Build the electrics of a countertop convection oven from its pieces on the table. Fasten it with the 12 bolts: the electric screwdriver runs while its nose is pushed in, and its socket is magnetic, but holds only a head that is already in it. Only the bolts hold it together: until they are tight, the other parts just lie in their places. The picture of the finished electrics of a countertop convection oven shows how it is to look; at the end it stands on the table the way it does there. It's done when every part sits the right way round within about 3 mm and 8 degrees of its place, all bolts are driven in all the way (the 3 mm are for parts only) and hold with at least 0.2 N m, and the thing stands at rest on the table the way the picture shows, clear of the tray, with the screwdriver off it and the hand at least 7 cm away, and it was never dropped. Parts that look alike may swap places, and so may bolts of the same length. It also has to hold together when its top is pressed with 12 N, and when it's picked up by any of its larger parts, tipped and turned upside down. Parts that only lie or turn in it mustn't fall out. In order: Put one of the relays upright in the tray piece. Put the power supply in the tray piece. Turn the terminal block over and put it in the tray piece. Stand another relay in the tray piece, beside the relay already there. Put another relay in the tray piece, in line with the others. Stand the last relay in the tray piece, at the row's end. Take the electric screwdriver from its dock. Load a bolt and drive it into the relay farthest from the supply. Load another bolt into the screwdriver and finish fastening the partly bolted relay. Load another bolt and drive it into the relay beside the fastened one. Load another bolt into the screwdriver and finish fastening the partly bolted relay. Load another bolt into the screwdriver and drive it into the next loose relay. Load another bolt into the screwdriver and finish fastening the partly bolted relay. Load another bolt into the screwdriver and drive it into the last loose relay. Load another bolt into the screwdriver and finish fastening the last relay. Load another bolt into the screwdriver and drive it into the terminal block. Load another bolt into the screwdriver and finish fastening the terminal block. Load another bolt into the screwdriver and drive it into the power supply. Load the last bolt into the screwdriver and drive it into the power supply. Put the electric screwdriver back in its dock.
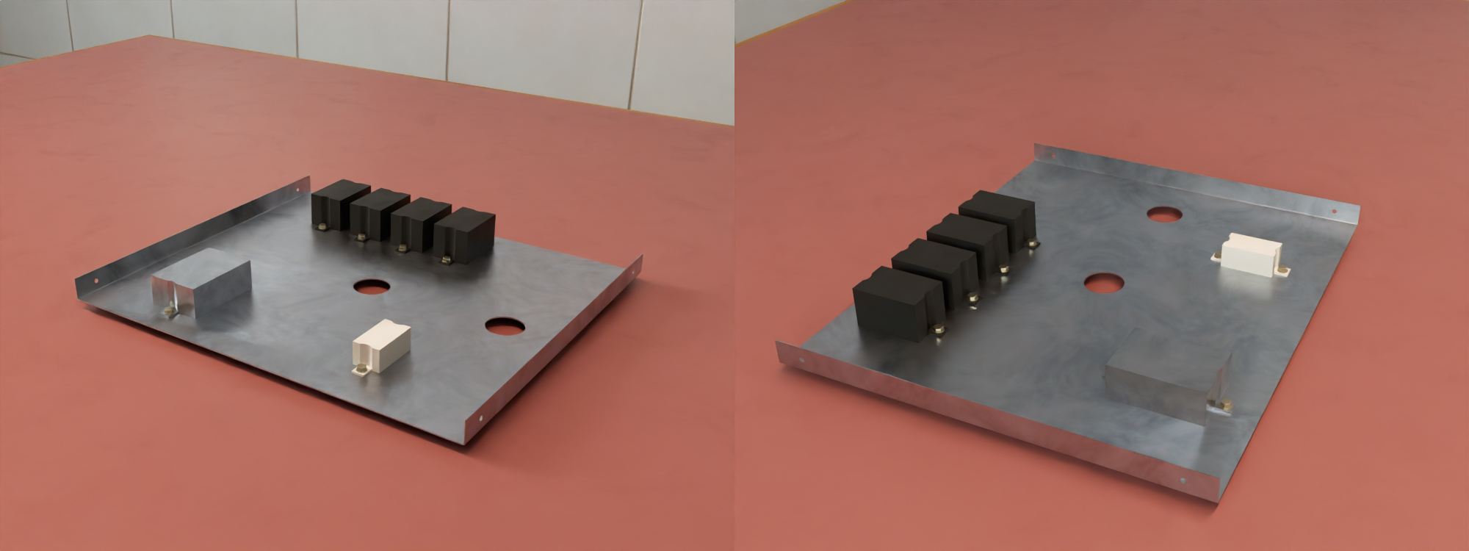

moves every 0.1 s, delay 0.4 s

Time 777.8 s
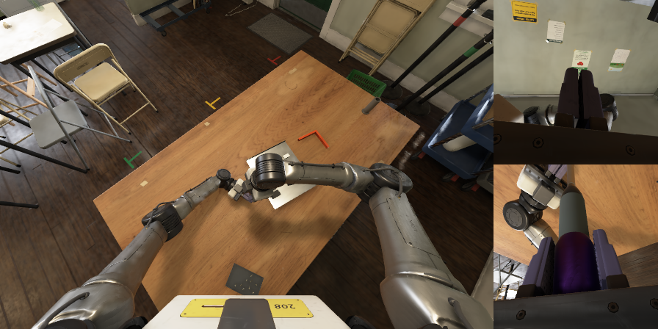C569 R505645279475597493525499403036e596615276 L508698279581507442558500582002e431647253 E500569

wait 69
R500500501
R500502502
R500503502
R500503501
R500502501
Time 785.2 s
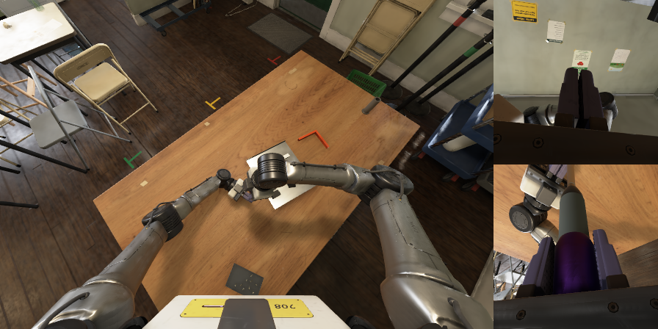C569 R505645280475597493521499402036e596616276 L508698279581507442558500582002e431647253 E500569

R500502500
R500502500
R501502500
R500501500
R500500500
